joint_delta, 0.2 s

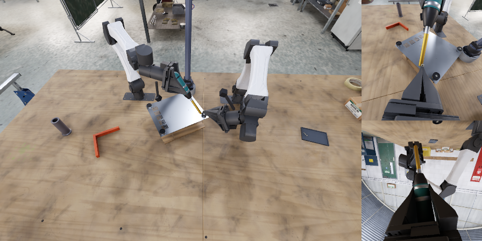R joints 40 -25 130 -4 53 -21, 281 6 254, 20 97 -16, -96 16 -25, 33. L joints 8 17 103 76 30 64, 321 96 173, -25 -84 -48, -93 35 -13, 0. Camera 806 51 719, -62 -8 -78, -8 100 -4

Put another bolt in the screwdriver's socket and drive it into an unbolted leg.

R500500500500500500490 L501498507493497500500
